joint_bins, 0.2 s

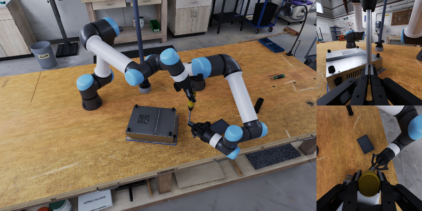R joints 36 21 78 120 71 -39, 518 172 320, 8 46 -88, 98 -20 -1, 36. L joints -2 54 67 32 60 0, 536 183 108, -86 -52 1, -52 86 0, 2. Camera 1235 -184 999, -71 17 -69, 25 97 -2

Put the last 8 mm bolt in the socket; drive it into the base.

128 128 125 125 128 128 78 128 128 128 128 128 128 0
